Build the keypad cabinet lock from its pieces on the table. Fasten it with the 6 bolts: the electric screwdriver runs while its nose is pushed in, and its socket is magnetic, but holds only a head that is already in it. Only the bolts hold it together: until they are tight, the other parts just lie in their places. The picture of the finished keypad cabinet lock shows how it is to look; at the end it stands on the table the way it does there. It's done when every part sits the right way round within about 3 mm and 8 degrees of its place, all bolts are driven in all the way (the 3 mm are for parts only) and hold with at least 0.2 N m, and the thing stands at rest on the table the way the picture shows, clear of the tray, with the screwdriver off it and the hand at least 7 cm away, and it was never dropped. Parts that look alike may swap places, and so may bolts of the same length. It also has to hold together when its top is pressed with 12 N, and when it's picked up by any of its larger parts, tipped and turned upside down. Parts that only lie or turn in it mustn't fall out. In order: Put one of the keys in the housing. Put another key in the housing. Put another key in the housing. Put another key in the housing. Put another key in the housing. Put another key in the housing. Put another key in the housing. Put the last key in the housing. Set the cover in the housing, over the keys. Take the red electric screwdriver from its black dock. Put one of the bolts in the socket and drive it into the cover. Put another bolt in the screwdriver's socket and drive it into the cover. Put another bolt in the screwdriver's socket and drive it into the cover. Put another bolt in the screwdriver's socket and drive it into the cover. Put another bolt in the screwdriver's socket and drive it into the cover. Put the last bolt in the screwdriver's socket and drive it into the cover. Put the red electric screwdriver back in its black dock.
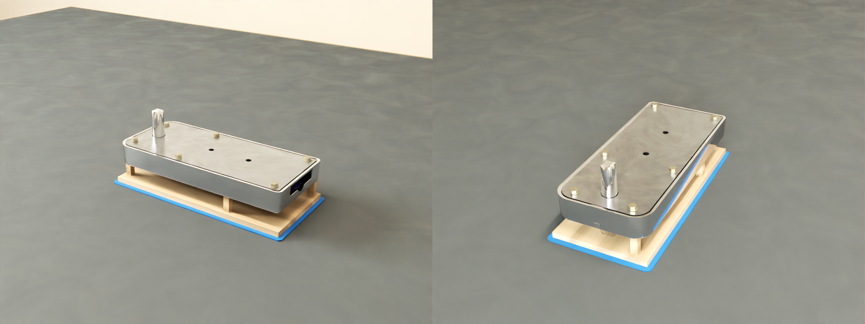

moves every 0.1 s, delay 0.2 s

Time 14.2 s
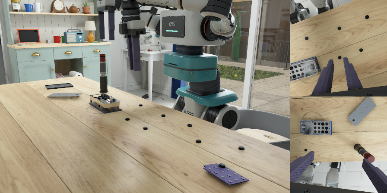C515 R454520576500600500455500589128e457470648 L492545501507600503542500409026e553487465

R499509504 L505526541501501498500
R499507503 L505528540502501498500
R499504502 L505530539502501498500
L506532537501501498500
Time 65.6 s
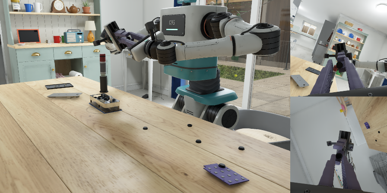C515 R485514523545500411545586522017e456532656 L483513522448485584577450539027e592513459

R500500501 L500500499
R496501509502498503500 L504503493497500498500
R490503519505497506500 L508506485494500497500
R486506524507495509500 L510511481490500496500
R485511525509493511500 L510516479487500494500
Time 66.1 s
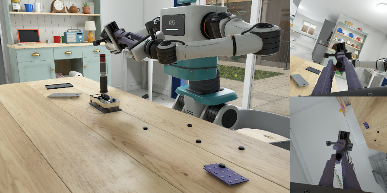C515 R484514526546503412542587525017e456530660 L484514520447488584577450541027e594511459

R483513525510493513500 L509520478486501493500
R482513525510493513500 L508522478485501493500
R482514524511493513500e495479504 L507522479485501494500
R482516523511493513500 L506522480485501494500
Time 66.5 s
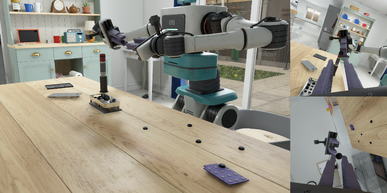C515 R477519537552523418523589540017e455522664 L488521511448509585572452550027e598508460

R481519522510493513500 L506524480485501493500
R480521520510493513500 L506524481486501493500
R480523517511493513500 L506525481486501494500
R481524514511493513500 L506526481485501494500
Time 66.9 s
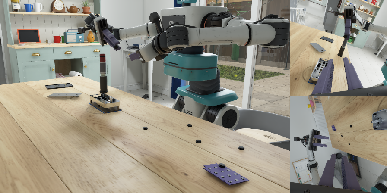C515 R468527548553546429501584554017e453516664 L491531502451533581568458559027e598507460

R482526510510493513500 L505526481485501493500
R482528506510493513500 L505526482485501493500
R484530500510493513500 L504526481485501493500e495495499
R487530494510493513500 L504526481485500493500
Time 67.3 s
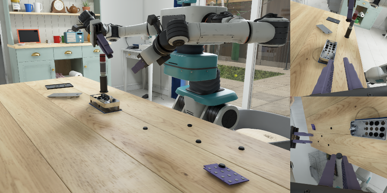C515 R460538553549566443478573565017e451512658 L494543494457555571566465567027e596506459

R490529490510493513500 L505527482485500494500
R492529487510493513500 L505527483486501494500
R495527484510494514500 L505526483486501493500
R496525483510494514500 L504527483485501493500
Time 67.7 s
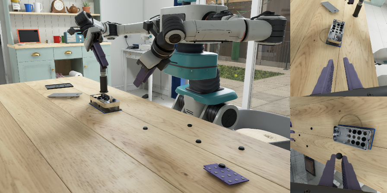C515 R454551550541582460458556572017e450509645 L496555486464574557563474573027e594505459

R498524482510493513500 L504526484485501494500
R499524482510493513500 L504526484485500494500
R500524482510493513500 L504527485485500493500
R500523482509493513500 L503528487485501493500e487499499
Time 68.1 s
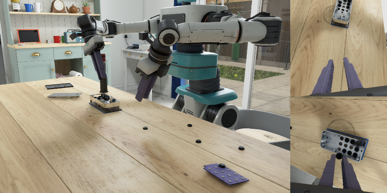C515 R453562542526594478441534573017e451506628 L498567478473588540562484577027e591506458

R500524483509493513500 L502528489486501494500
R500525486509494513500 L502527490486501494500
R500523492507495510500 L502523493489500495500
R499519497504497506500 L501516497493500497500
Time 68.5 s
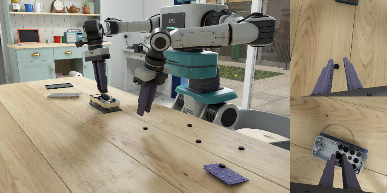C515 R453573535509599494429510569017e456505611 L499579473483597520562495579027e585507458

R500511499501499503500 L501509499
L500503500
R500500500
hold
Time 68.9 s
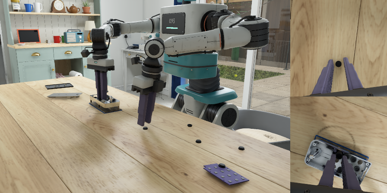C515 R453580533500600500426500567017e458506608 L500586471487599511562499579027e583508458

hold
hold
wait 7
R500503500 L500504499
R499507500 L500508499
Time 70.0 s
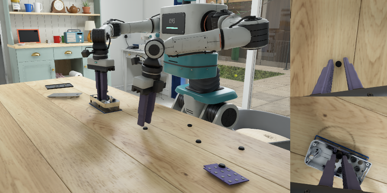C515 R453580533500600499426501567017e458506608 L500586471487599511562499579027e583508458

R499508500 L499510500
R500507500 L499508500
R500504500 L500505500
hold
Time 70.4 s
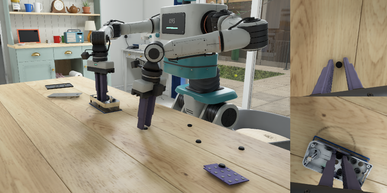C515 R453583533500600499426501567017e458508608 L499589471487599511562499579027e582509458

hold
L500501500500500500492
hold
hold
hold
